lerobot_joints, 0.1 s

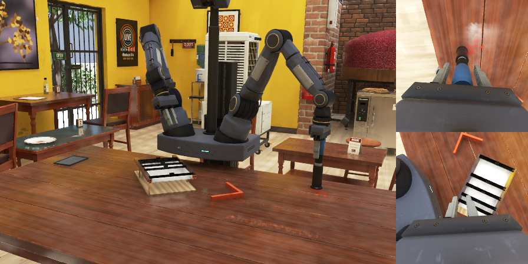R joints -58 3 -34 135 13 32 118, 297 -44 235, 14 48 -87, 96 -27 0, 20. L joints 43 12 -31 106 0 45 -171, 176 566 145, 0 -1 -100, 99 -15 0, 58. Torso joints 506. Base. Camera 1743 776 535, -88 -42 -20, -44 90 2
{"right_j1.pos": -57.7, "right_j2.pos": 3.2, "right_j3.pos": -34.4, "right_j4.pos": 135.3, "right_j5.pos": 12.6, "right_j6.pos": 31.7, "right_j7.pos": 117.5, "right_grip.pos": 18, "left_j1.pos": 42.6, "left_j2.pos": 12.1, "left_j3.pos": -31.3, "left_j4.pos": 105.9, "left_j5.pos": 0.0, "left_j6.pos": 45.1, "left_j7.pos": -171.5, "left_grip.pos": 53, "t1.pos": 506.1, "forward.pos": 0.0, "left.pos": 0.0, "turn_left.pos": 0.0}

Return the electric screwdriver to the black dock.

{"right_j1.pos": -57.7, "right_j2.pos": 3.2, "right_j3.pos": -34.4, "right_j4.pos": 135.3, "right_j5.pos": 12.6, "right_j6.pos": 31.7, "right_j7.pos": 117.5, "right_grip.pos": 18, "left_j1.pos": 41.2, "left_j2.pos": 9.5, "left_j3.pos": -31.5, "left_j4.pos": 104.8, "left_j5.pos": -2.0, "left_j6.pos": 48.6, "left_j7.pos": -169.6, "left_grip.pos": 53, "t1.pos": 506.2, "forward.pos": 0.0, "left.pos": 0.0, "turn_left.pos": 0.0}
